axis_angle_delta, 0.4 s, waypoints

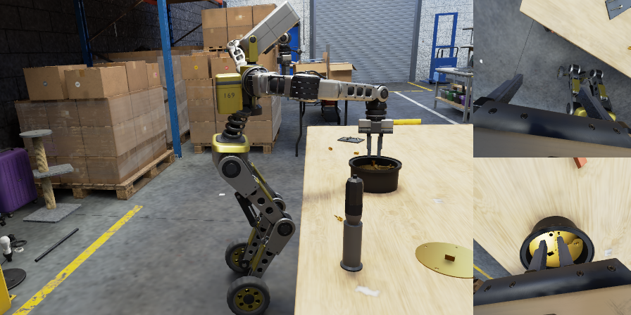R 420 -435 99, -5 -13 -99, 94 -34 0, 21. L 261 372 323, 0 0 -100, -1 -100 0, 110. Base. Camera -110 -1609 467, 4 96 -28, 100 -5 -6

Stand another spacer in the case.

right position: -0.2 -0.5 2.5; rotation: 0.66 0.75 -0.09 0.1
left position: 0.0 0.0 0.0
base: 0.0 0.0 0.0
